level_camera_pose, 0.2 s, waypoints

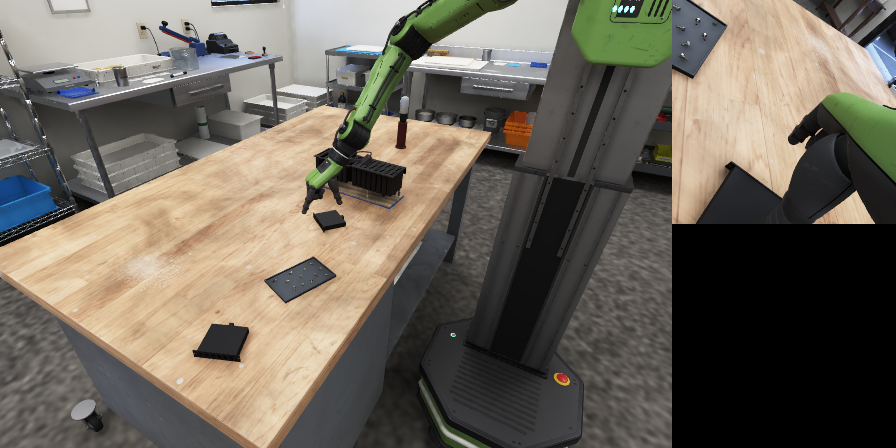R -42 538 941, -2 100 10, -91 3 -42, 67, tips 15 -9 124, 15 103 125, 6 43 74, -10 40 66. Base. Camera 606, 0 54 84, 100 0 0
R489635485498600510409503458067t500500500i500500500m500500500r500500500 B500500500

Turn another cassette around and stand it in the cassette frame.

R495635484505600503409505458067r500501500
